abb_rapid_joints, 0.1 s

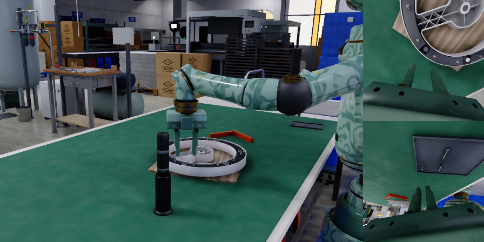R joints -33 48 47 110 139 -114 110, 273 -444 70, 14 63 -77, -97 -6 -22, 12. L joints 79 39 -62 64 108 -117 -9, 612 340 97, -1 1 -100, -93 -36 1, 38. Torso joints 258. Base. Camera 362 1194 417, 29 -92 -25, -95 -30 1
T_ROB_R: MoveAbsJ [-33.0,47.7,46.7,109.5,138.7,-114.4,110.3], vmax, fine, tool0;
T_ROB_R: g_MoveTo 12.1;
T_ROB_L: MoveAbsJ [79.4,38.6,-62.4,64.5,108.2,-117.0,-8.8], vmax, fine, tool0;
T_ROB_L: g_MoveTo 37.7;
Set_torso [258.4];
Set_base [0.0,0.0,0.0];

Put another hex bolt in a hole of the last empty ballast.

T_ROB_R: MoveAbsJ [-38.5,51.8,49.6,98.6,148.0,-119.6,110.9], vmax, fine, tool0;
T_ROB_L: MoveAbsJ [79.3,38.6,-62.4,64.4,108.1,-116.9,-9.0], vmax, fine, tool0;
Set_base [0.1,0.0,0.0];
